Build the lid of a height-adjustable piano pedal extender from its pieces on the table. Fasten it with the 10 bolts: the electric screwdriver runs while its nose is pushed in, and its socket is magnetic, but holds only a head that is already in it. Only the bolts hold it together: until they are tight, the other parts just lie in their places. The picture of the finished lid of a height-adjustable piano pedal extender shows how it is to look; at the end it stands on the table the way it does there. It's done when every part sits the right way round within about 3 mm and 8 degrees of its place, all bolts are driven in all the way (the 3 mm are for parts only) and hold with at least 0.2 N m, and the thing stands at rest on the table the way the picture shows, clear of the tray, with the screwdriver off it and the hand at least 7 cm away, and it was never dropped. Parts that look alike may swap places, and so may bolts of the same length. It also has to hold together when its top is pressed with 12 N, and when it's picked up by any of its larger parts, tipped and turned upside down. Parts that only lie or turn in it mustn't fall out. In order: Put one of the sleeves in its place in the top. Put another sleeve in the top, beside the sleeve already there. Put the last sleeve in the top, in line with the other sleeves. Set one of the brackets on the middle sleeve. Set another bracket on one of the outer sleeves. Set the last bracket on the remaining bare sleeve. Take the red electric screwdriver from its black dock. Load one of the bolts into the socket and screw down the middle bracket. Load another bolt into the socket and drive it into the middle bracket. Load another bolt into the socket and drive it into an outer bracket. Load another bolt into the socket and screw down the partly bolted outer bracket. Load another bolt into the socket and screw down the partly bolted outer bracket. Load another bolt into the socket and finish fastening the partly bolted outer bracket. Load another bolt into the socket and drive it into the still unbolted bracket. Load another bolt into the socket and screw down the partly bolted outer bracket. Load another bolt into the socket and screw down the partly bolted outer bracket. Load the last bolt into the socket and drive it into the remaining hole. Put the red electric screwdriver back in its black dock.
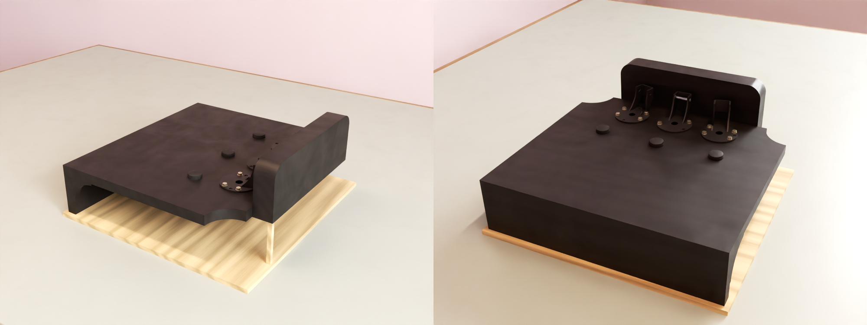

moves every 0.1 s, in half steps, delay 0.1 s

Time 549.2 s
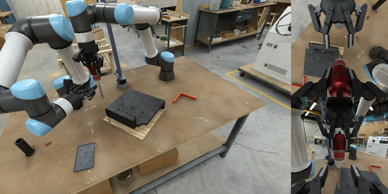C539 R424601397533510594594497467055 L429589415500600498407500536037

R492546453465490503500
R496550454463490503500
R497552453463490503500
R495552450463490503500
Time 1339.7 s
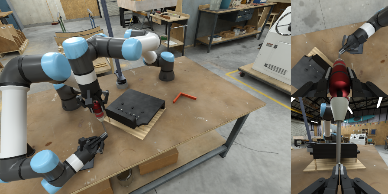C539 R437658368559500581581500441002 L439612369500600501406500466037

R491496501 L503502499499434502500
R502498501 L503504499498434499500
L501502498499436497500
R502498501 L499502497499434497500
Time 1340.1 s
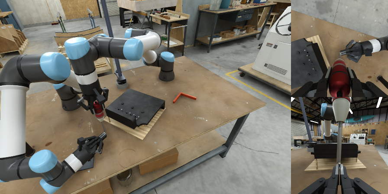C539 R436657368559500581581500441002 L439612369499600501433500426037

L499502497498434499500
L499502497497440501500
L499502497497470501500
L499500497497502501500
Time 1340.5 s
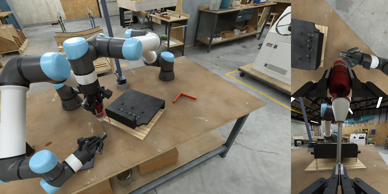C539 R436657367559500581581500441002 L440612369500600502465501406037

R502498501 L497502497496518501500
L497502497496522501500
L497502497497518501500
L499502497497514501500
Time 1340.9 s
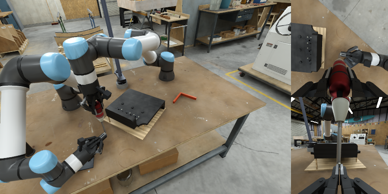C539 R436658367559500581581500441002 L439612369500600501453501412037

R500500500 L498502499497510501500
hold
hold
R502498501
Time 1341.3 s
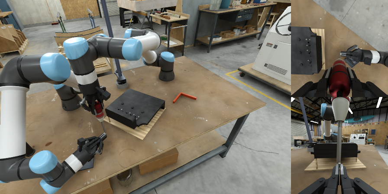C539 R436658367559500581581500441002 L439612369500600501450500414037

hold
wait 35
R500500500
R502506501500500500500
R500510500497500501500 L499500497
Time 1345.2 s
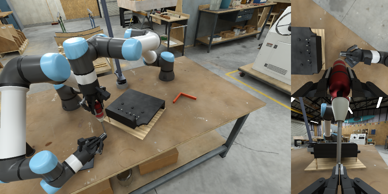C539 R436658367559500581581500441002 L439612369500600501449500414037

R499508497491500508500
R496502492484500511500
R497498491479500514500
R497498491480500515500
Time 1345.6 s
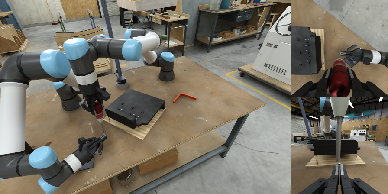C539 R436659366558512580581500441002 L439612369499600500449500414037

R498498493484500511500
R497500497489500507500
R499498497
hold
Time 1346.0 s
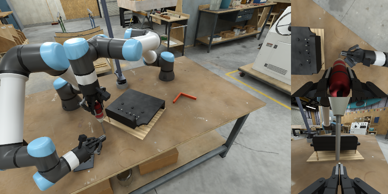C539 R435659365557522579581500442002 L439612369499600500449500414037

hold
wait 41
R496500494 L501496504500502500500
R485500482 L503490511500508500500
R475502473494500504500 L504482520500516500500
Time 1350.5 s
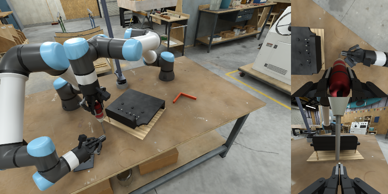C539 R435659364557522579581500442002 L439612370499600500448500414037

R472504470486500510500 L506472527500526500500
R472506476478500516500 L508468534500532500500
R475508486473500518500 L510466539500534500500
R477510493470500522500 L511468544500536500500
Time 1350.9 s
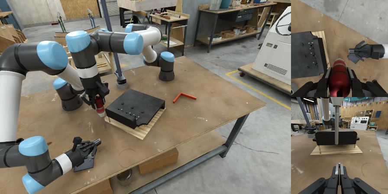C539 R429660358555536576581500441002 L441606376499600500432499427037

R477510494469500524500 L511468544499536497500
R477510493467500523500 L509472543501536498500
R477510493467500523500 L510474541500536500500
R477510494467500523500 L510478539500536500500
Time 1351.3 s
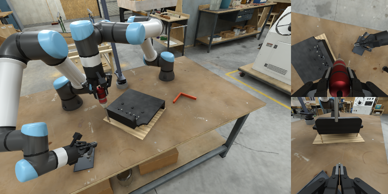C539 R424663357547560565581500441002 L443601385500600500415500448037

R477510494467500523500 L508480539500536500500
R477510493467500523500 L508486540501536498500
R477510493467500523500 L512486542501536498500
R477510493469500524500 L514490540501536498500
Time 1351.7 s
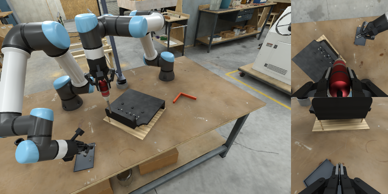C539 R418665355536580549581500441002 L445597394500600500404500473037

R479510493469500524500 L512492540500536500500
R479510493467500523500 L510494541500538500500
R478510495467500523500 L510496541500538500500
R476508496467500523500 L510500539501536498500
